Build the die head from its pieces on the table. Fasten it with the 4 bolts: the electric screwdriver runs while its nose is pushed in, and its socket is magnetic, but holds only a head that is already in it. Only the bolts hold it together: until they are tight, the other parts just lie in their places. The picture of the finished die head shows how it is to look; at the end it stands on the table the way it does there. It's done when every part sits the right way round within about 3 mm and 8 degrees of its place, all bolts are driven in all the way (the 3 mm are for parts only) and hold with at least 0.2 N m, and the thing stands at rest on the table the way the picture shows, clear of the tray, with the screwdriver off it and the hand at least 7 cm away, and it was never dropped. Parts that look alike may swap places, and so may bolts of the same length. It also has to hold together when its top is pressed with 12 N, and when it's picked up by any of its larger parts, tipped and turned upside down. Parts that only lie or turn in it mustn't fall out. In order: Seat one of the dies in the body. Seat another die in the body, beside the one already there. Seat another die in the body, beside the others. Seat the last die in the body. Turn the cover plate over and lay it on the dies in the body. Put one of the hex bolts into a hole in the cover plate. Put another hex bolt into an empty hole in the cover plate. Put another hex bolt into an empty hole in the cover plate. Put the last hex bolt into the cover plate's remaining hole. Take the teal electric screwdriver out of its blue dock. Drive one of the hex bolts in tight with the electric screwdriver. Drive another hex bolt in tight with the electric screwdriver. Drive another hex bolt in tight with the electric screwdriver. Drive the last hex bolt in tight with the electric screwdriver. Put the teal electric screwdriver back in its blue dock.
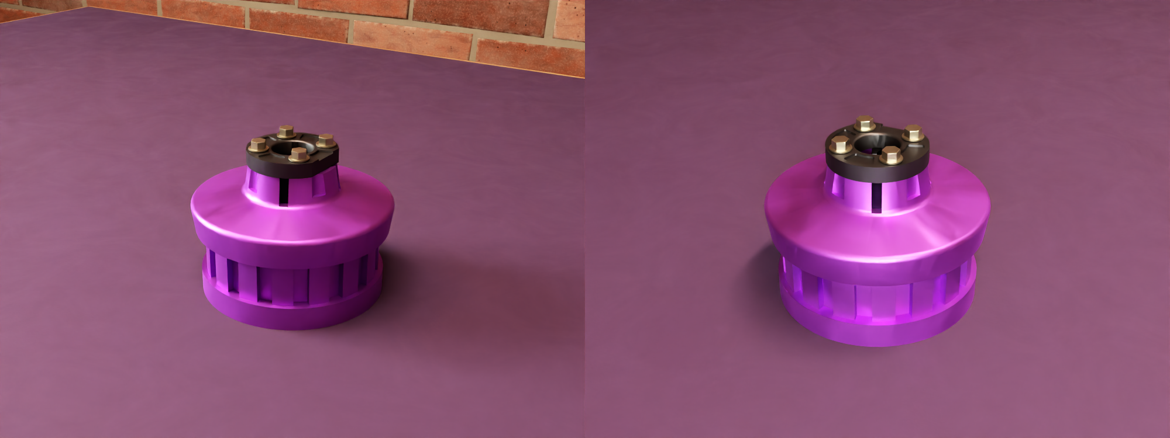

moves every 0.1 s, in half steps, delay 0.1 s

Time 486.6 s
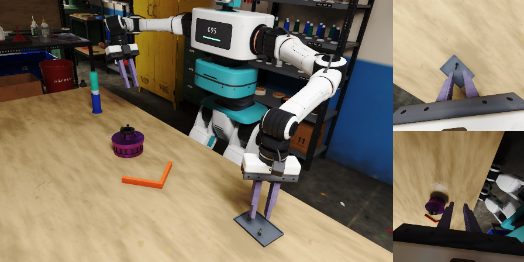C527 R439604540530589467574499567030e422553638 L551633395500600499400500503028e598551451

L480516519500520500500
L487526512500514500500
L496526506
L498516501
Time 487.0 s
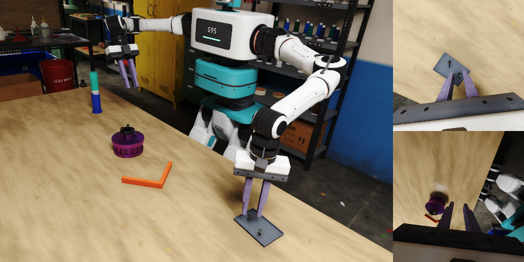C527 R439604540530589467574499567030e422553638 L548637398500600499401500514028e598552451

L500506500
hold
hold
hold
hold
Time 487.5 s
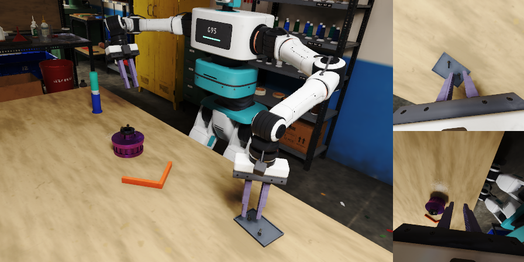C527 R439604540530589467574499567030e422553638 L548639398500600499401500513028e598553451

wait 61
L500502500500500500492
L499508498
L497516497500498500490
L497518499
L500518500
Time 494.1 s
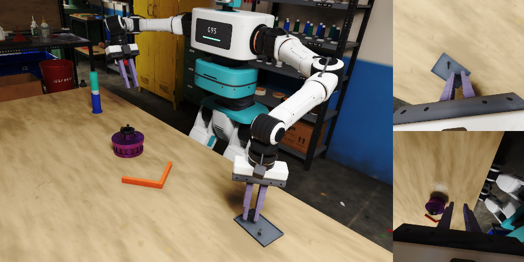C527 R439604540530589467574499567030e422553638 L548641397500600499401500513018e596554451

L500516500
L500514500
L498508501
hold
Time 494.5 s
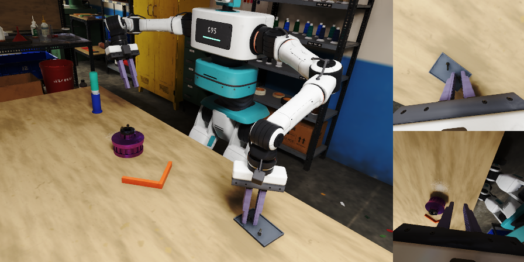C527 R439604540530589467574499567030e422553638 L548644398500600499401500513018e596555451

L500500500
L500500500500500500494
hold
hold
hold
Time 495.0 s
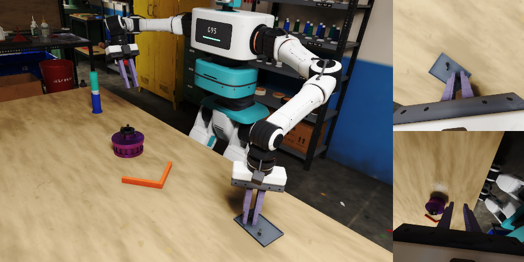C527 R439604540530589467574499567030e422553638 L548644398500600499401500513012e596555451

L499500498500500500494
L499500498500500500494
L500500500500500500495
hold
hold
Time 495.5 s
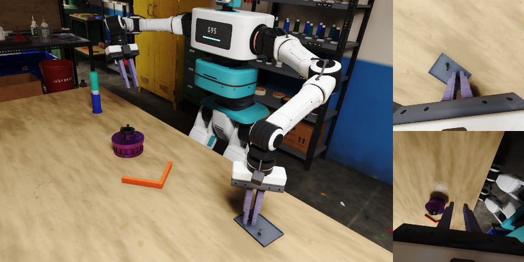C527 R439604540530589467574499567030e422553638 L548644397500600499401500513011e596555451

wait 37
L500498500
L498484501500502500500
L494466502501504502500
L482456514504514509500
L465454527506526515500
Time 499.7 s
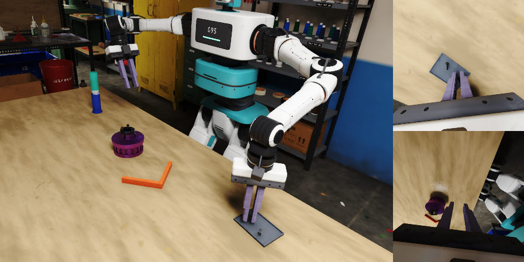C527 R439604540530589467574499567030e422553638 L546639398498600500401498516011e598553451

L455452533508536520500
L452454541510542524500
L450456542509542527500
L449458544509542529500
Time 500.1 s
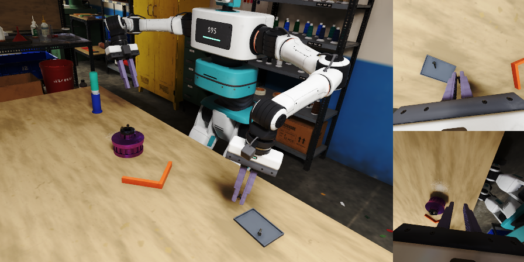C527 R439604540530589467574499567030e422553638 L536629406483598508411481542011e601551452

L449456544509542529500e503492501
Re500504500 L449454544507542529500
L446458548504540531500e502498499
L442466549503538533500
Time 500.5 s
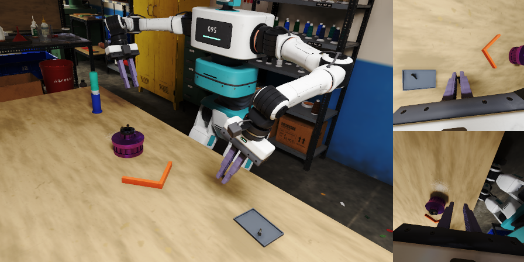C527 R439604540530589467574499567030e422554638 L524620415466592521436461566011e602551453

L437476553501538534500
L437490558501536534500
L432492557500534537500
L432494555497530540500
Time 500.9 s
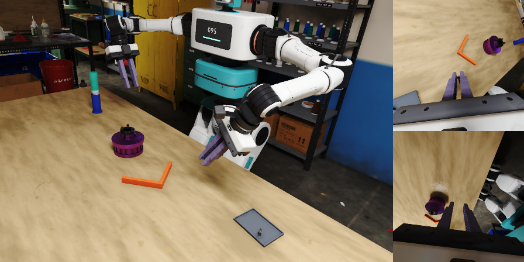C527 R439604540530589467574499567030e422554638 L509615427451581533469448580011e601553452

L431496558495528541500
L427496559495528541500
L425494560495526541500
L427494559493524542500e480524497
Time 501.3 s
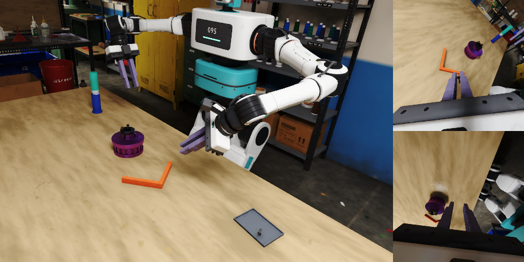C527 R439604540530589467574499567030e422554638 L493614440437564543505447585011e598559452

L426494562491522542500
L422490568489520543500
L420492569489514541500
L421494566489510541500
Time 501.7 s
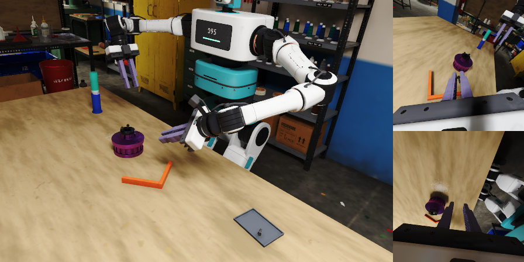C527 R439604540530589467574499567030e422554638 L478612453428548550531458585011e593564452

L420494564486508540500
L420494564485506538500
L422494564486504536500
L426494562487502533500
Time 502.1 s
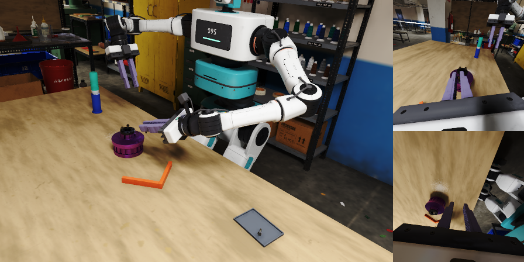C527 R439604540530589467574499567030e422554638 L457610470419528551548482586011e583578455

L442502549490500528500
L461514533493500520500
L479522517496500510500
L490526508
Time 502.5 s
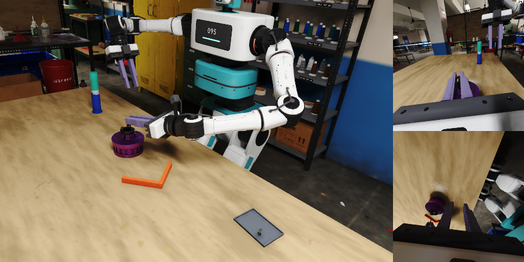C527 R439604540530589467574499567030e422554638 L446612479415516550551497586011e576588460

L497516503
L500506500500500500500
hold
hold
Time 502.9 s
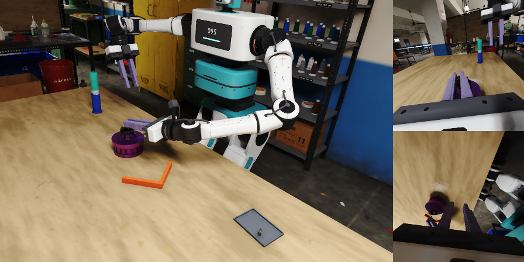C527 R439604540530589467574499567030e422554638 L445614480415516550550498586011e576589461

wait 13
L499502498
L496504495502500499500e492496497
L497506497
L497508499
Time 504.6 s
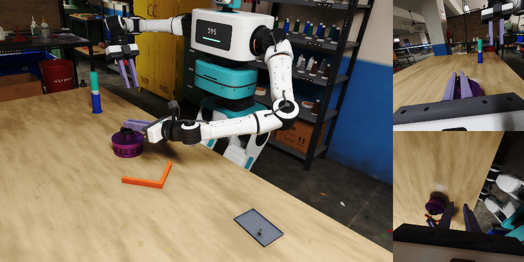C527 R439604540530589467574499567030e422554638 L445615479415516550550498586011e575589461

L501508502
L501506502
L500506500
L498506501
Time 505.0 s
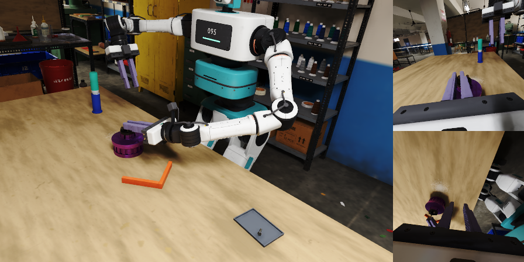C527 R439604540530589467574499567030e422554638 L445617479415516550550497586011e575590461

hold
L500504500
hold
hold
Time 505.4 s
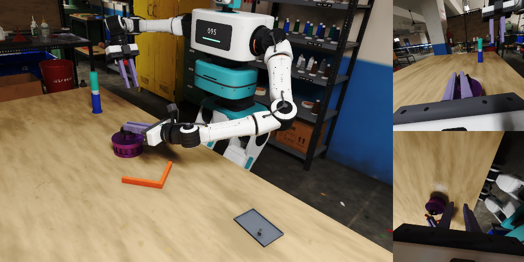C527 R439604540530589467574499567030e422554638 L444617479415516550550497586011e574590461

hold
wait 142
L500502500
L500506500
L500508500
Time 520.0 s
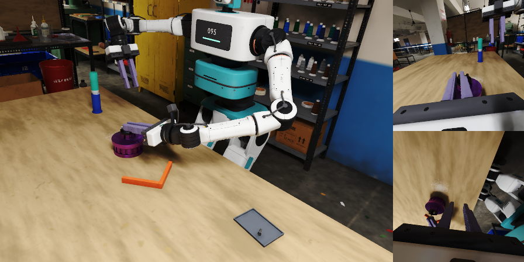C527 R439604540530589467574499567030e422554638 L444618479415516550550497586011e574590462

L500506500
L500506500
L500508500502500499515
L500506500502500499504
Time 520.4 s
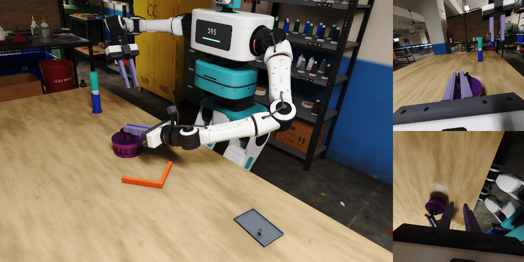C527 R439604540530589467574499567030e422554638 L444619479415516550551497586011e574591462

hold
hold
hold
hold
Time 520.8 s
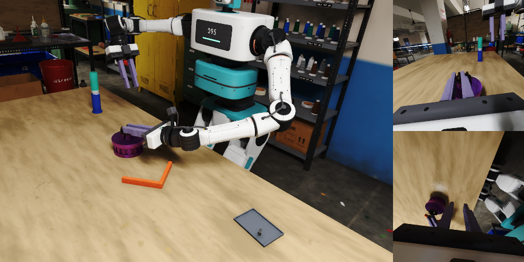C527 R439604540530589467574499567030e422554638 L444620479415516550551497586015e574591462

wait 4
L500500500500500500504
L500494500
L498486501
L498482501500500500497
L500482500
L503478497
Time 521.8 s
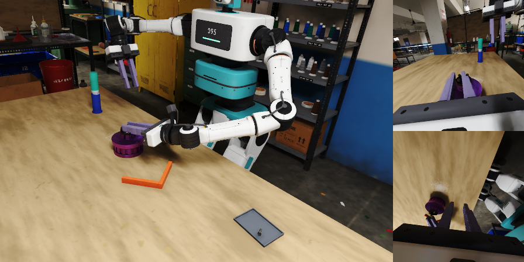C527 R439604540530589467574499567030e422554638 L444617479415516550550497586019e574590461

L507470495499498498500
L519474482501492493500
L536486462507484484503
L553500444509478479500
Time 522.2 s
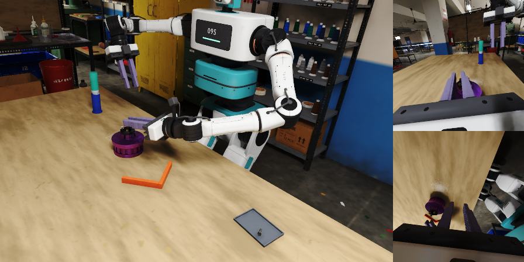C527 R439604540530589467574499567030e422554638 L447612476413519546546494589016e581584457

L566510433511474474504
L571514429513472473500
L572516428512472471500
L572516428512472471500
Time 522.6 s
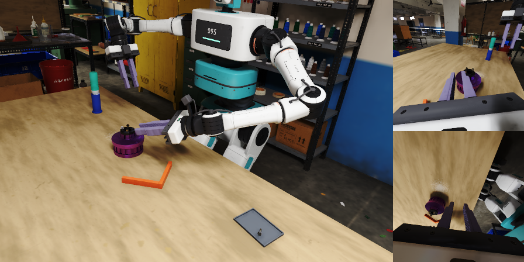C527 R439604540530589467574499567030e422554638 L463614461411533530524478595020e596571454

L572514426510470472503
L572516428510470472500e541434501
L574516427512472471500
L574516427512472471500
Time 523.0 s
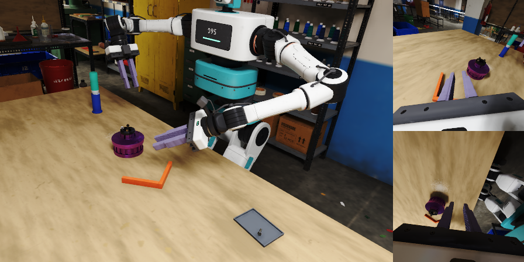C527 R439603540530589467574499567030e422554638 L479617445414550514496468595023e606557455

L575518429511470470503
L576518431511470470500
L577522428512470471500
L579522428512470471500
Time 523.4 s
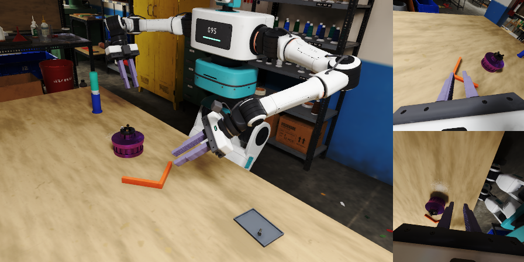C527 R439604540530589467574499567030e422554638 L497621429426567501468463587026e612551457

L579520428511470470500
L581516429511470470500
L582514431512470471505
L581514433512470471500
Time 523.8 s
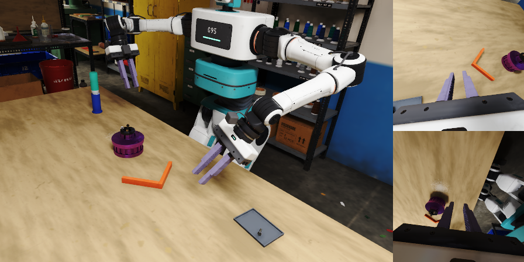C527 R439604540530589467574499567030e422554638 L515626413443582493441465573026e614550458

L577516435511470470500
L577516435510470470500
L577516435510470470500e468494485
L578516436512470471497
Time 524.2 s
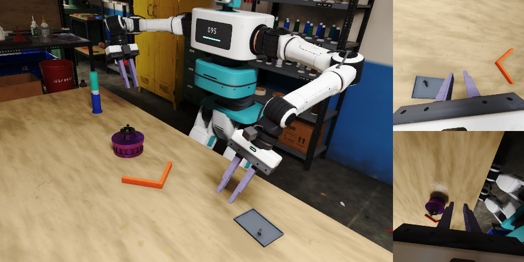C527 R439604540530589467574499567030e422554638 L534629399465593490419475554031e609549455

L579514438510472472500
L566518450507476475500
L545524462506484483500
L526532479503492490500
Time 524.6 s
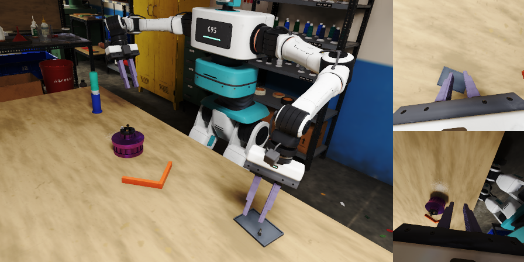C527 R439604540530589467574500567030e422553638 L549633387485599493407488535028e599550452

L512532491500496496500
L504522499
hold
L500502500
